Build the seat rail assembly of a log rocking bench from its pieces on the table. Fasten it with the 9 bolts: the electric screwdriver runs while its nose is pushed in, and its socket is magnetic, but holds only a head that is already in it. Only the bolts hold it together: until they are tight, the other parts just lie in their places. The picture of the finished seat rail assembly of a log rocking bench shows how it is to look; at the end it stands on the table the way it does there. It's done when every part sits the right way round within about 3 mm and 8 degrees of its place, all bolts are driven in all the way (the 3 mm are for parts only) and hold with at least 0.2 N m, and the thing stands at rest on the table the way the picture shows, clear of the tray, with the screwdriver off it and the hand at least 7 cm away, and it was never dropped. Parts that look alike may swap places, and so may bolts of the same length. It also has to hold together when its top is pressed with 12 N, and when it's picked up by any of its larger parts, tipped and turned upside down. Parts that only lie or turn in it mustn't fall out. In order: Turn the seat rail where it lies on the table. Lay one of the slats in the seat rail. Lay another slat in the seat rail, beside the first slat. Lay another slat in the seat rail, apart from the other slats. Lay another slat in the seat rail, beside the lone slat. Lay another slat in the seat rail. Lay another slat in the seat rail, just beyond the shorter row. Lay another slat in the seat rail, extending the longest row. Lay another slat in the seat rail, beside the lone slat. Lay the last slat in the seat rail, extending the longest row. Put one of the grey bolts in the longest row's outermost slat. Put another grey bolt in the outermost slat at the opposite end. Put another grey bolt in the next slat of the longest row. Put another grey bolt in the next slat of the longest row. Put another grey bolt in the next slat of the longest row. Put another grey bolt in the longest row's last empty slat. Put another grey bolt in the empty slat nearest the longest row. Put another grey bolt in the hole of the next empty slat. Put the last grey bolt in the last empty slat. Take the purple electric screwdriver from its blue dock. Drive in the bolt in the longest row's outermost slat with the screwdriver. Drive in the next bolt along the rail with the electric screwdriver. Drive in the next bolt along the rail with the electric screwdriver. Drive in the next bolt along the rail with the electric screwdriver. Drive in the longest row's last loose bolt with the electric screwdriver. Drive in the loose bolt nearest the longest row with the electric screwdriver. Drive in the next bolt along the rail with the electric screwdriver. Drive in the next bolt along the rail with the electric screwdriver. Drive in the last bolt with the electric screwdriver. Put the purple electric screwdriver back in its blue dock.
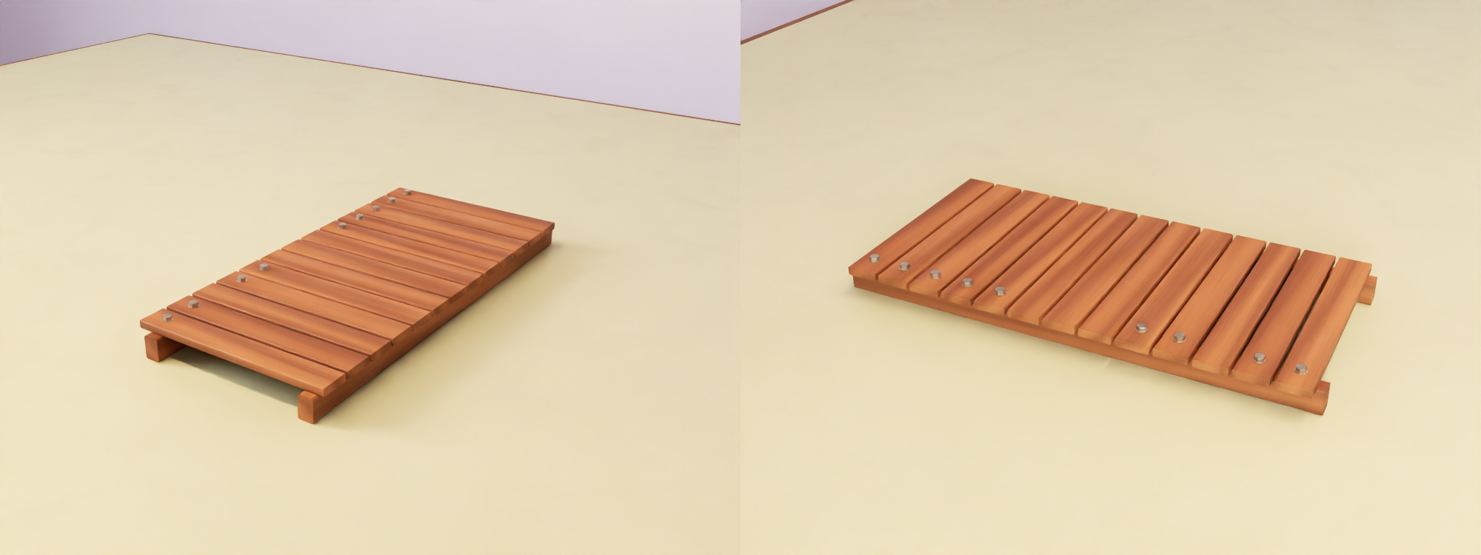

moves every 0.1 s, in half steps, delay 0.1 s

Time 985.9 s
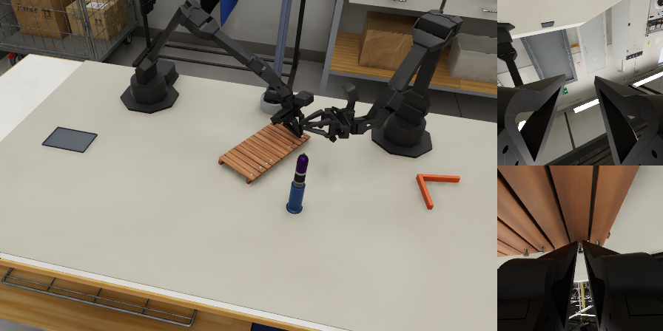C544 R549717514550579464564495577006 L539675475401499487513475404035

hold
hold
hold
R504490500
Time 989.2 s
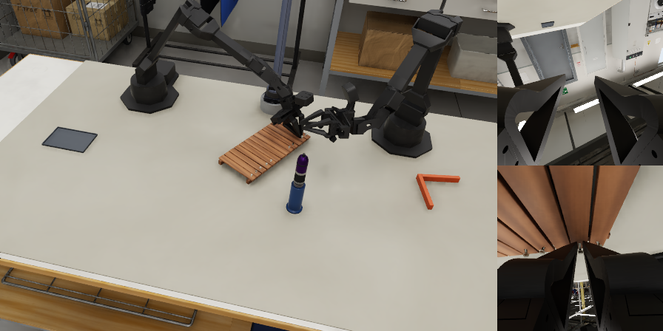C544 R549717514550579464564495577006 L539675475401499487513475404035

hold
hold
hold
hold
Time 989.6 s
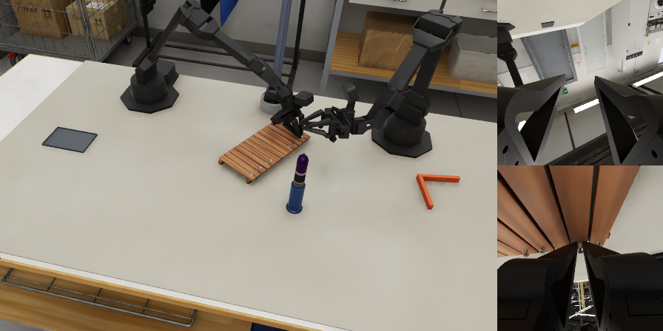C544 R549717514550579464564495577006 L539675475401499487513475404035

hold
hold
hold
hold
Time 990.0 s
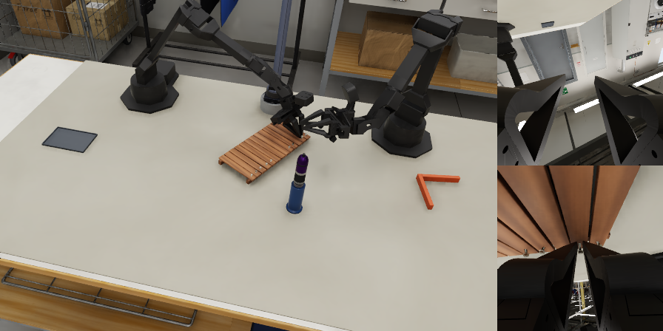C544 R549717514550579464564495577006 L539675475401499487513475404035

hold
hold
hold
hold
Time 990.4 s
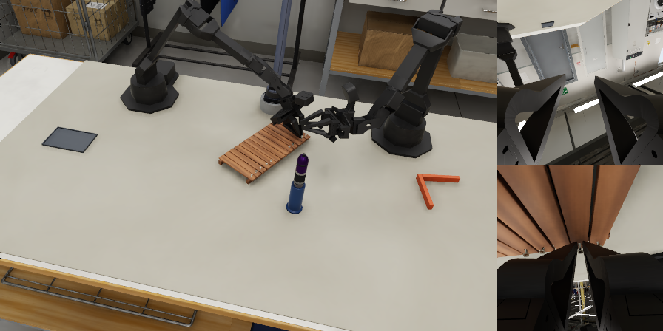C544 R549717514550579464564495577006 L539675475401499487513475404035

hold
hold
hold
hold
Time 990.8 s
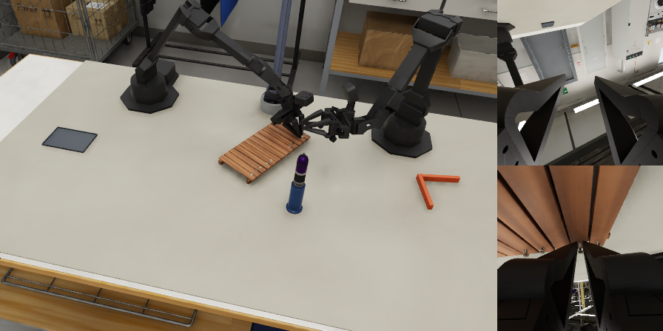C544 R549717514550579464564495577006 L539675475401499487513475404035

hold
hold
hold
hold
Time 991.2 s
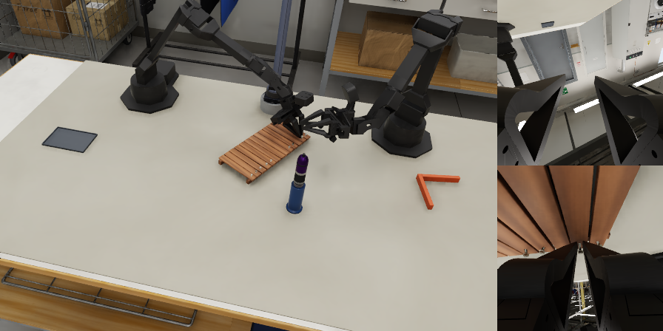C544 R549717514550579464564495577006 L539675475401499487513475404035

hold
hold
hold
hold
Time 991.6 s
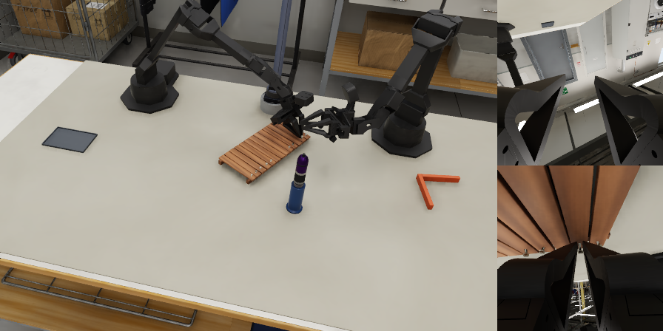C544 R549717514550579464564495577006 L539675475401499487513475404035

hold
hold
hold
hold
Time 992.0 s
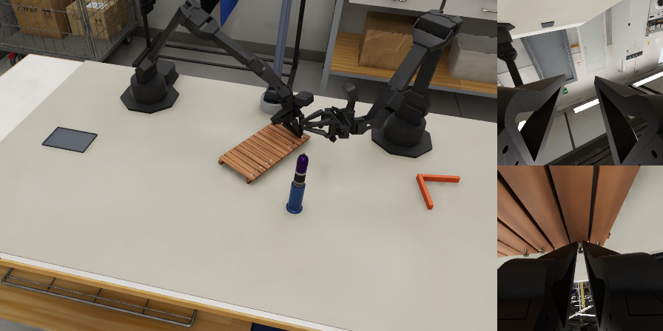C544 R549717514550579464564495577006 L539675475401499487513475404035

hold
hold
hold
hold
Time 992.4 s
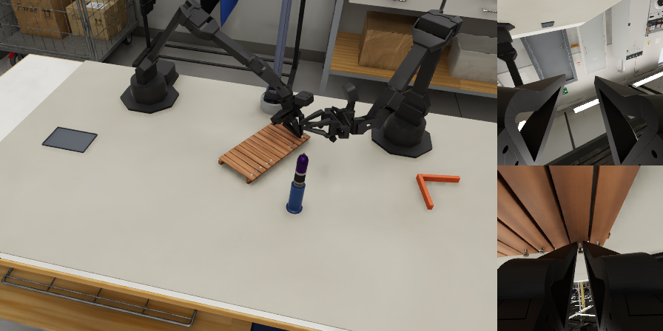C544 R549717514550579464564495577006 L539675475401499487513475404035

hold
hold
hold
hold
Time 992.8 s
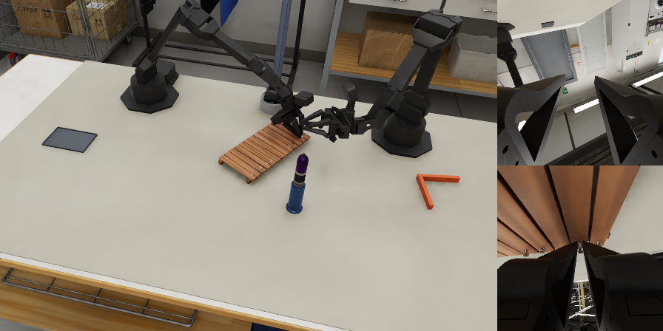C544 R549717514550579464564495577006 L539675475401499487513475404035

hold
hold
hold
hold
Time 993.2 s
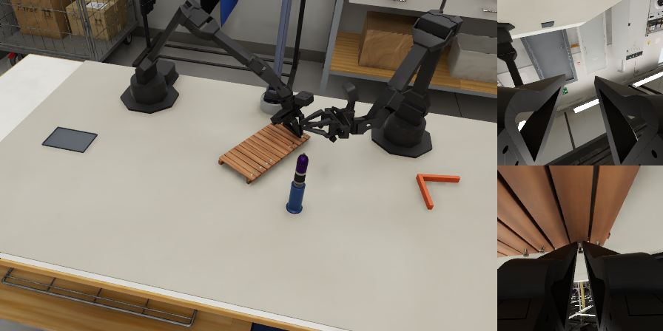C544 R549717514550579464564495577006 L539675475401499487513475404035

hold
hold
hold
hold
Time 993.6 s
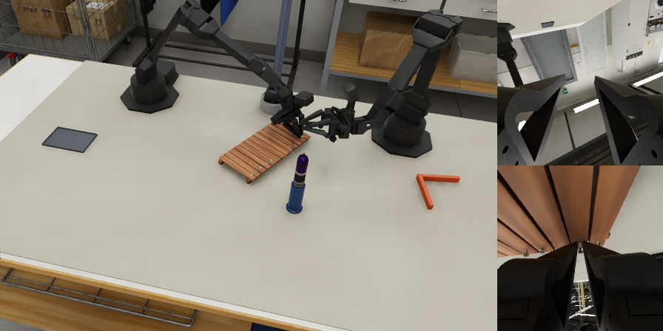C544 R549717514550579464564495577006 L539675475401499487513475404035

hold
hold
hold
hold
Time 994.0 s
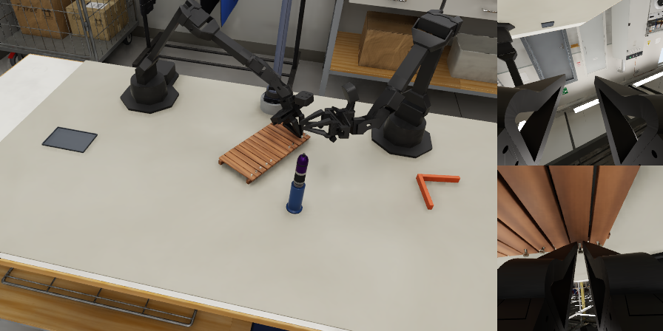C544 R549717514550579464564495577006 L539675475401499487513475404035

hold
hold
hold
hold
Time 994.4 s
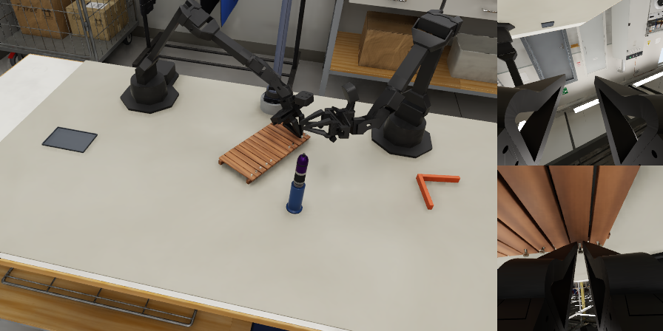C544 R549717514550579464564495577006 L539675475401499487513475404035

hold
hold
hold
hold
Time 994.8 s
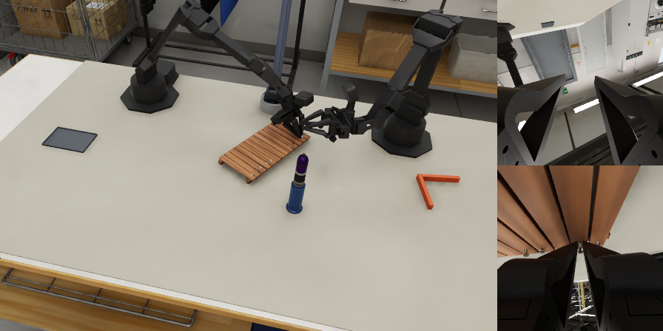C544 R549717514550579464564495577006 L539675475401499487513475404035

hold
hold
hold
hold
hold
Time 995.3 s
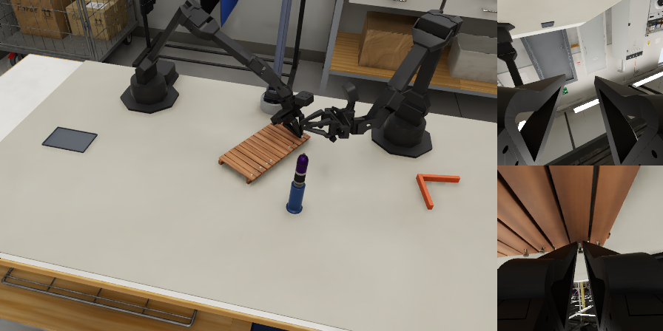C544 R549717514550579464564495577006 L539675475401499487513475404035

hold
hold
hold
hold
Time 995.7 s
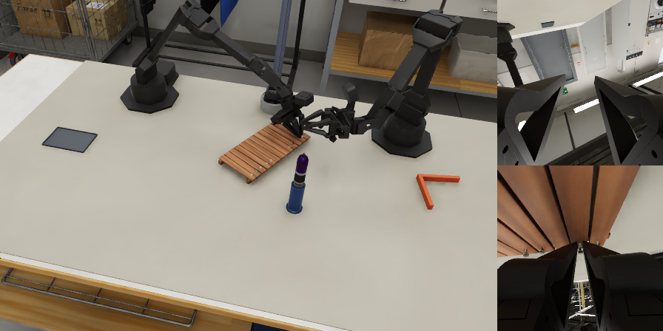C544 R549717514550579464564495577006 L539675475401499487513475404035

hold
hold
hold
hold
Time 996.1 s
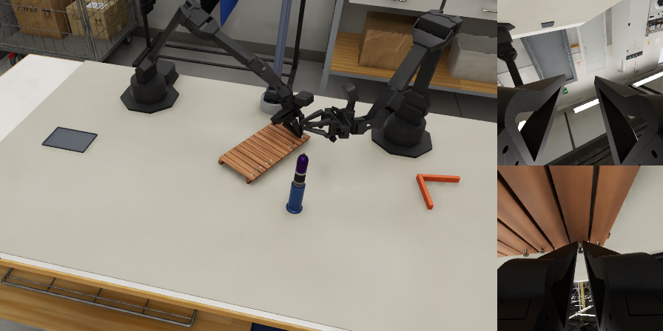C544 R549717514550579464564495577006 L539675475401499487513475404035

hold
hold
hold
hold
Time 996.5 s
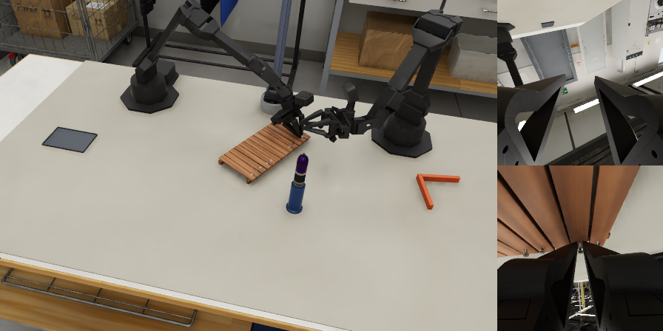C544 R549717514550579464564495577006 L539675475401499487513475404035

hold
hold
hold
hold
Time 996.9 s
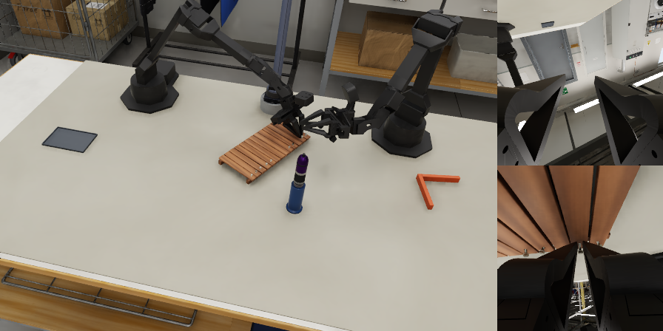C544 R549717514550579464564495577006 L539675475401499487513475404035

hold
hold
hold
hold
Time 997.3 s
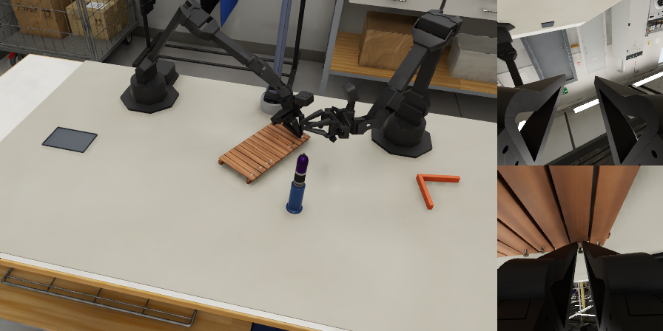C544 R549717514550579464564495577006 L539675475401499487513475404035

hold
hold
hold
hold
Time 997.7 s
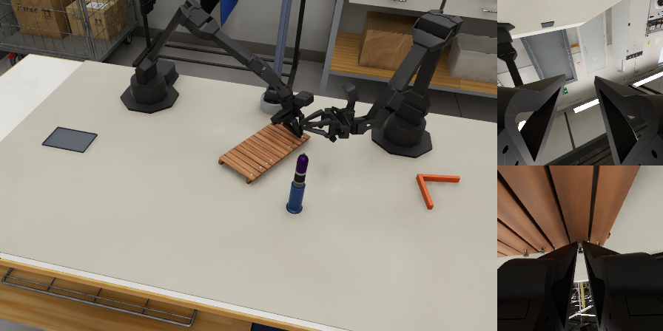C544 R549717514550579464564495577006 L539675475401499487513475404035

hold
hold
hold
hold
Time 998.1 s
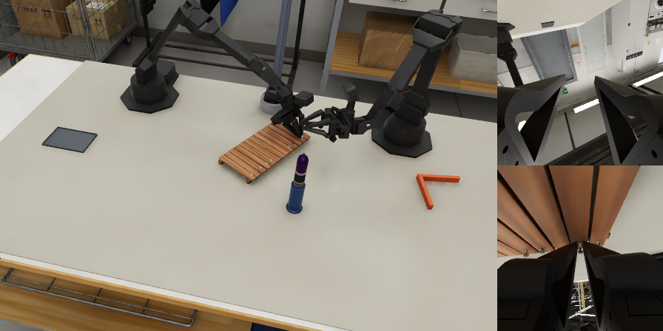C544 R549717514550579464564495577006 L539675475401499487513475404035

hold
hold
hold
hold
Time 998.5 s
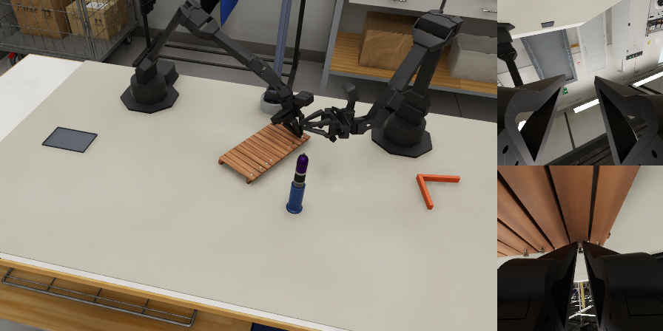C544 R549717514550579464564495577006 L539675475401499487513475404035

hold
hold
hold
hold
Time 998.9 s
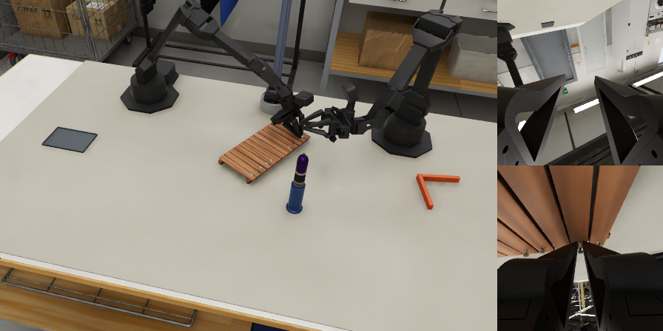C544 R549717514550579464564495577006 L539675475401499487513475404035

hold
hold
hold
hold
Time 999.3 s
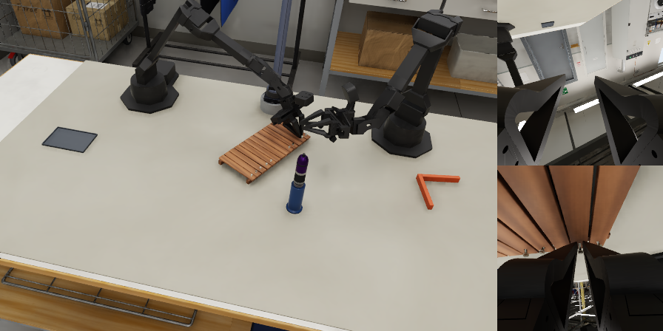C544 R549717514550579464564495577006 L539675475401499487513475404035

hold
hold
hold
R504488500
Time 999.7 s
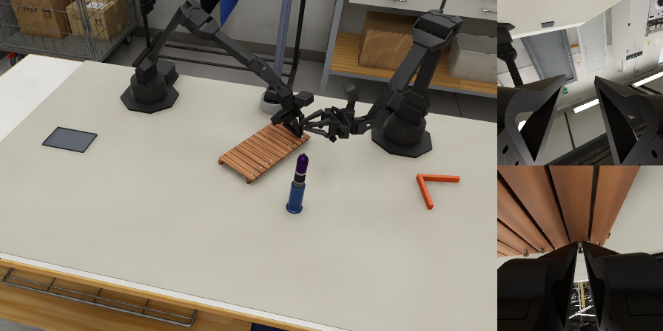C544 R549717514550579464564495577006 L539675475401499487513475404035

R504484498
R504478498498500496514
R504478498500500496507
hold
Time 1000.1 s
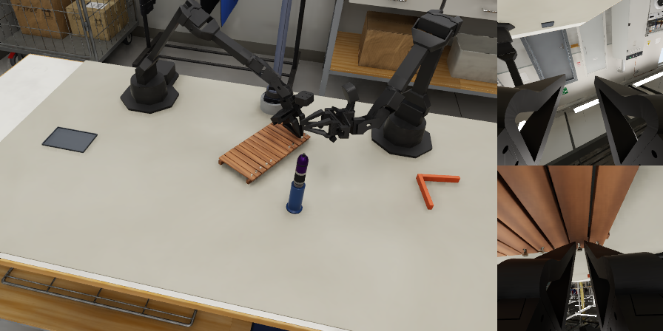C544 R550717514550579464563495577017 L539675475401499487513475404035

hold
R501474492 L500486498496500502520
R505454491497502492500 L500480498492502503500
R507436489497502490500 L500476496488506499500
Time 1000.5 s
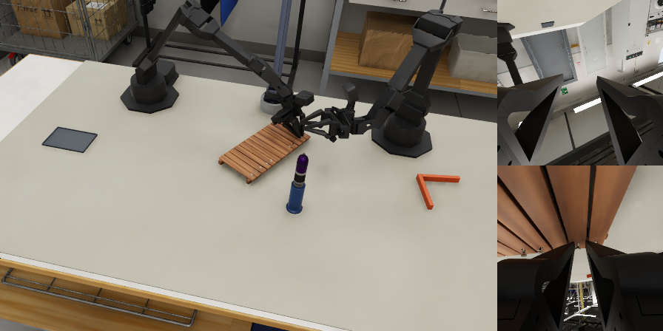C544 R550717514550579464563495577013 L539675475401499488512474404050

R505422487497504490500 L499474492481510496500
R505410485497504488500 L499472488473512493500
R500404482501508488500 L501472486467516487500
R494406479507512487500 L503474486462520482500
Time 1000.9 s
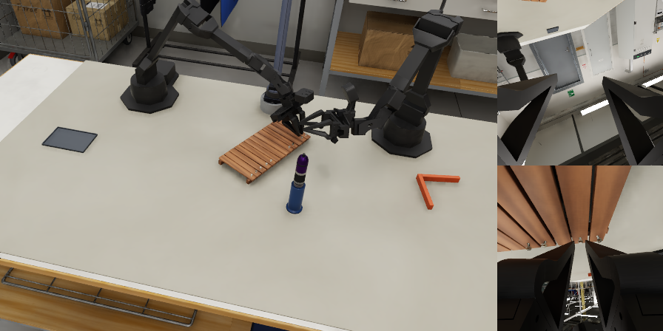C544 R549713514550579464564494576013 L539675475400505494504465406055

R481418476515520488500 L504476483460522480500
R471428473521526488500 L506480483458522478500
R463434472527532485500 L506482481458522478500
R459436470529534485494 L504486481458522478500
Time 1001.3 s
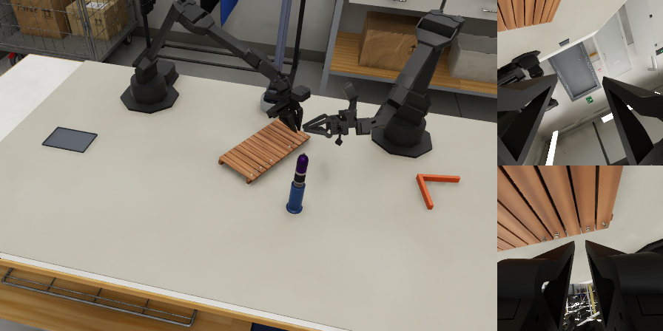C544 R545709511547582467572487569013 L540676473401517504488451414055

R457440470531536485500 L504490479457522476500
R457444470531536487500 L504496477459522476500
R459446470531536487500 L504498477461522476500
R461446472531536487500 L504500477461522476500
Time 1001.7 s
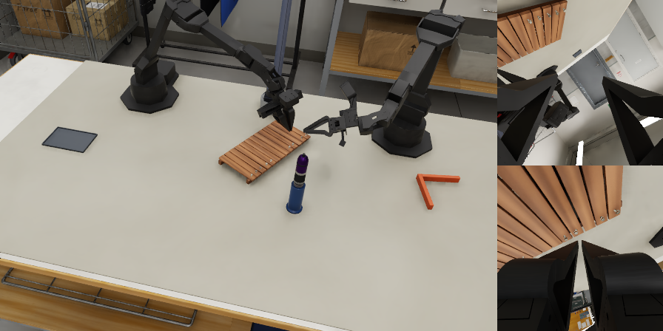C544 R537705506544586474584471547004 L541677470407534512468436430055

R461446472531536487500 L504500477459522476500
R461446470531536487500 L504498479459522476500
R461444470531536485500 L504496479459522476500
R461444470529536485500 L502496482461522476500
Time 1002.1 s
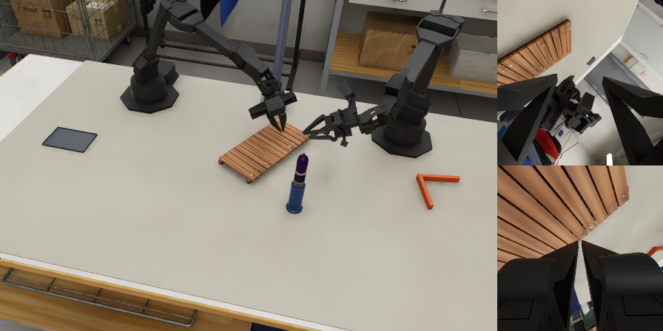C544 R530704502542589482590462523004 L542679468415550515450430449055

R461446472529536485500 L500494482461524476500
R461452474529534485500 L500494480461524476500
R459456474531534487500 L502494480459524476500
R459458472531536487500 L502496482459524476500
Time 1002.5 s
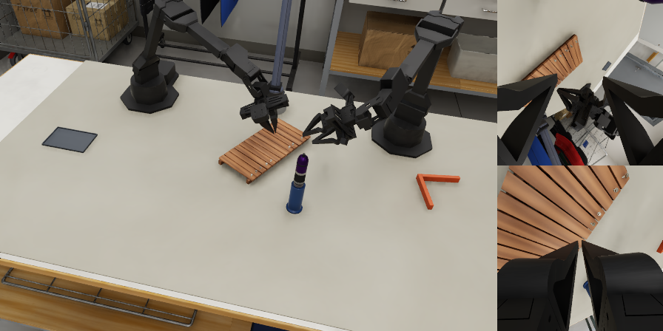C544 R523702498543590490590456497004 L543680465425565514434431470055

R457458472531536487500 L502496484462524478500
R457460472529536487500 L500496484462524478500
R455462473529536487500 L500496484461522476500
R455466475529536487500 L500498482461522476500
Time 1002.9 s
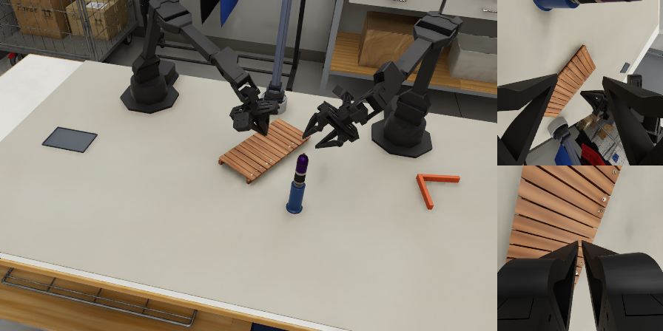C544 R516702494545589498585456471004 L544682463437577509423437493055

R455472473531536487500 L502496480461522476500
R455478473531536489500 L502496478460522478500
R455486474531536491500 L502496478460522478500
R455494474533536491500 L500496478460522478500
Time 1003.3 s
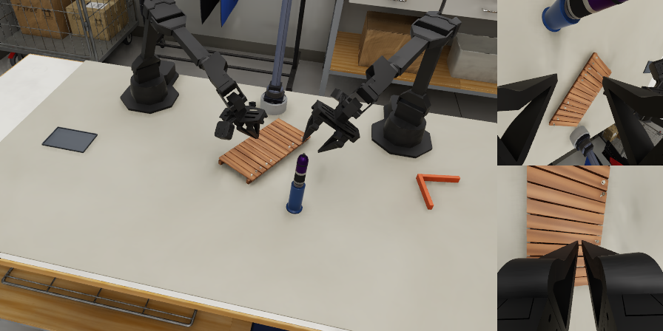C544 R508702490549587505575461447004 L545684461449586499415450515055

R457496476533534491500 L498494478462524478500
R457496474533536491500 L498494476462522478500
R455500475533536491500 L498496478462522478500
R455502474533536491500 L500498480460524478500
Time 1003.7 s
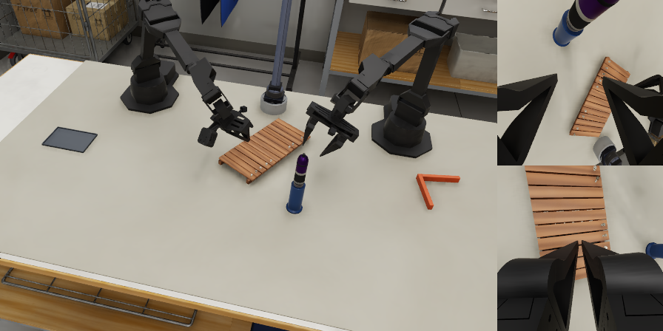C544 R502702486553584510563469429004 L546686459460591489412465532055

R455504474533536491500 L500502480461524476500
R455504474533536491500 L500504480461524476500
R457506476531534491500 L495502474464522480500
R460510478529530491500 L485494469466518485500
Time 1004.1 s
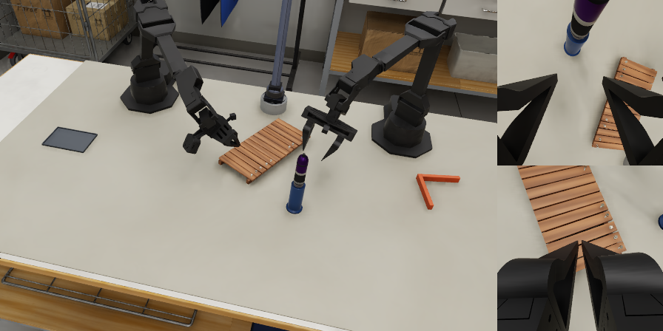C544 R494705482560579514544483412004 L547688456472592474414488550055

R468516481523524494500 L480492464475514489500
R476520484517520494500 L476490462481510492500
R487518489 L478488466
R495514492 L483490474
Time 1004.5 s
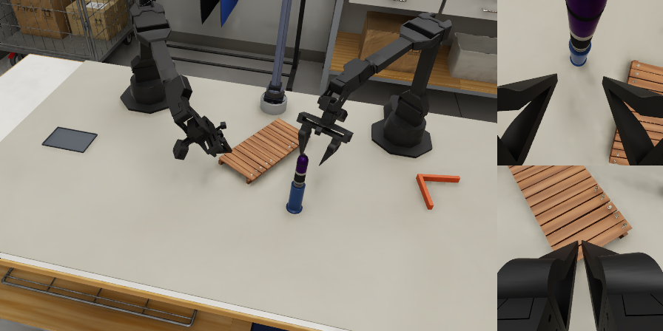C544 R489709479563576516533492406004 L545690451477591466417500556055

hold
R502500496
hold
hold
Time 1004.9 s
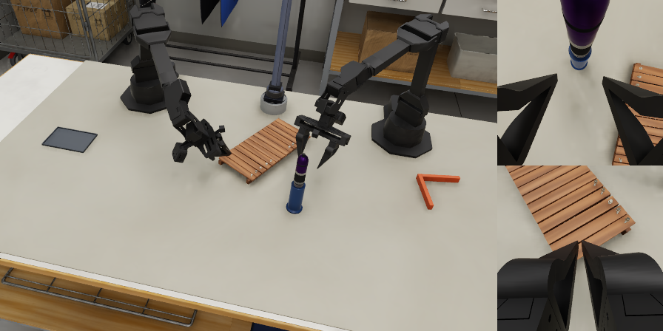C544 R489710479563576516532493406004 L544690450477591466417500556055

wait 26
R502492496
hold
hold
hold
hold
hold
hold
hold
hold
hold
hold
hold
hold
hold
hold
hold
hold
hold
hold
hold
hold
hold
hold
hold
L495484492
hold
hold
hold
hold
hold
hold
hold
hold
hold
hold
hold
L495484492
hold
hold
hold
hold
hold
hold
hold
hold
hold
hold
hold
hold
hold
R502494496 L493484489
R502498496 L488486485
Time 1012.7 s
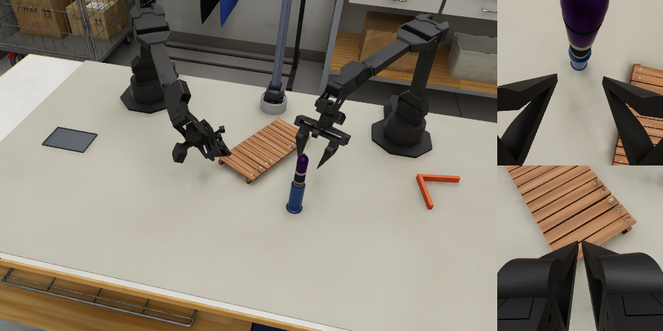C544 R489711479563576516532493406004 L544690450477591466417500556055

R504506496 L481488476
R504514496 L474490466
R504518496 L469490457
R502518496 L467490451
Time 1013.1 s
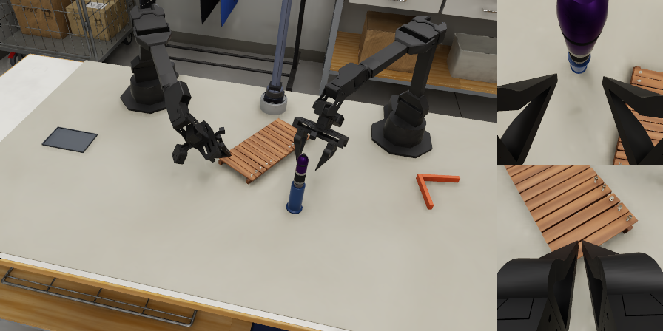C544 R489712479564576516532493406004 L542691448477591465418501557055

R502514496 L467490451
R502508498 L471488457
R502506498498502500500 L476486466
R500508500500500500500 L483482474496500504460
